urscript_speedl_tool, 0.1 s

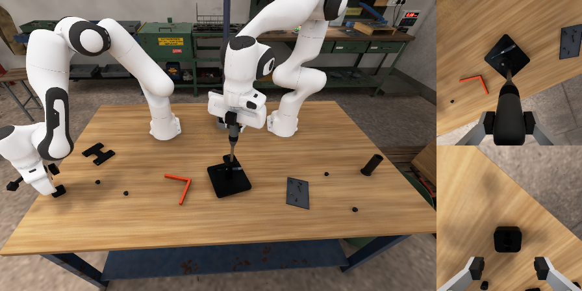R -702 706 494, -1 100 0, -66 0 75, 65. L 65 437 557, 0 100 0, 89 0 -45, 36. Camera 770, 1 69 72, 100 -1 0

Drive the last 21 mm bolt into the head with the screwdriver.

speedl(in_tool([0.000, 0.000, 0.000, 0.00, 0.00, 0.00]), a=5) # right
rq_move(49) # right
speedl(in_tool([0.000, 0.000, 0.000, 0.00, 0.00, 0.00]), a=5) # left
rq_move(254) # left
